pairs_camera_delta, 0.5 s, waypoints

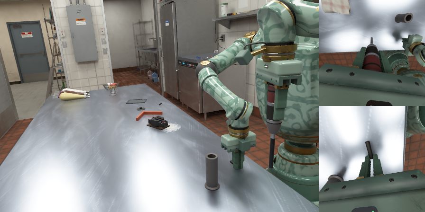R 284 213 845, 8 95 29, 95 -16 25, 8. L 266 13 543, 7 96 28, -2 -28 96, 34. Base. Camera 480, -8 -96 -28

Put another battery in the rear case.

R: position x=-1 y=-7 z=-2 grip=-8 | L: position x=+0 y=-1 z=+0 grip=-10
